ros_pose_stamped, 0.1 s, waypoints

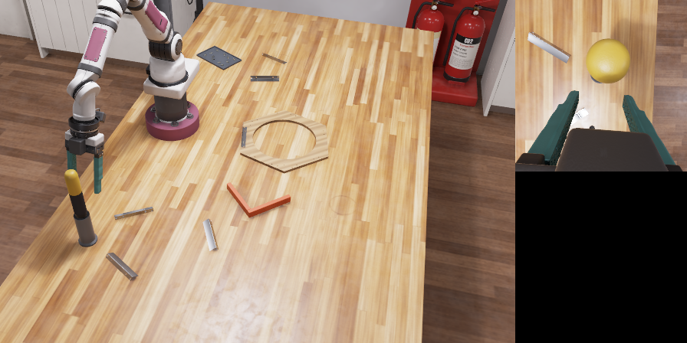R -34 -480 157, -3 -29 -96, -100 7 1, 56. Camera 603 -1361 1107, -17 73 -66, 97 25 2
pose: {position: {x: -0.0340, y: -0.4798, z: 0.1571}, orientation: {x: 0.676, y: -0.722, z: 0.098, w: 0.109}}
gripper: {position: 0.0560}

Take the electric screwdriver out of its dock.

pose: {position: {x: -0.0361, y: -0.5089, z: 0.1506}, orientation: {x: 0.678, y: -0.721, z: 0.096, w: 0.107}}
